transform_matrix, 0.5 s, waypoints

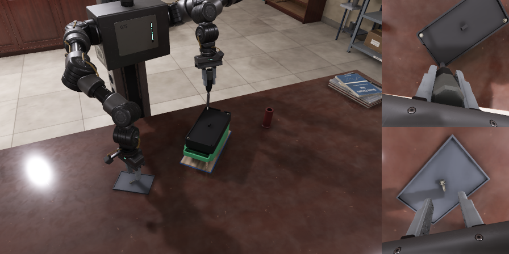R 655 -293 43, 0 1 -100, -96 -27 0, 42. L 536 150 264, 24 -6 -97, -23 -97 1, 29. Base. Camera 1420 -508 922, -65 41 -64, 54 84 0
right matrix: 0.273 -0.962 0.002 0.655 -0.962 -0.273 0.005 -0.293 -0.005 -0.004 -1.000 0.043; gripper: 0.042
left matrix: 0.943 -0.228 0.240 0.536 -0.219 -0.974 -0.064 0.150 0.248 0.007 -0.969 0.264; gripper: 0.029
base: 0.000 0.000 0.000

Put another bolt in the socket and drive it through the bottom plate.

right matrix: 0.273 -0.962 0.002 0.655 -0.962 -0.273 0.005 -0.293 -0.005 -0.003 -1.000 0.043
left matrix: 0.944 -0.228 0.237 0.533 -0.220 -0.974 -0.063 0.151 0.245 0.007 -0.970 0.263; gripper: 0.000
